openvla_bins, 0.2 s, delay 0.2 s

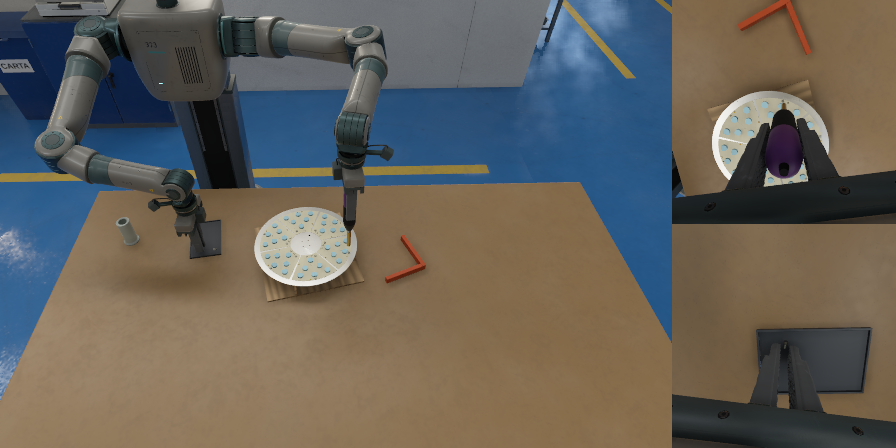R -425 69 1418, 1 67 74, -1 -74 67, 11. L 36 -38 1211, -1 68 74, 11 73 -67, 35. Base. Camera 1109, 0 -67 -74

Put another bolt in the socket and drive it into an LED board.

128 129 129 128 128 128 22 128 128 128 128 128 128 0 128 128 128
